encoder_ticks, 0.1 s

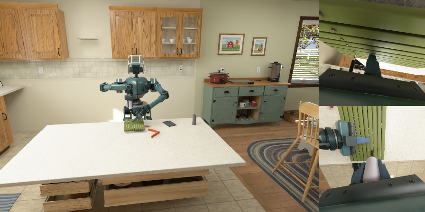R joints 98 29 -88 98 -82 94 -120, 452 -87 965, 0 0 -100, 17 -99 0, 33. L joints 79 18 -103 70 -46 44 -71, 506 -66 811, -11 -73 -67, 99 -14 0, 0. Torso joints 332. Base. Camera 2499 -86 1568, -95 14 -29, 15 99 0
3163,2376,1043,3162,1115,3122,679,33,2952,2249,877,2845,1521,2549,1236,0,332,0,0,2048

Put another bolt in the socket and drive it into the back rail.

3160,2375,1041,3162,1111,3119,680,1,2952,2250,877,2846,1520,2548,1236,0,332,0,0,2048
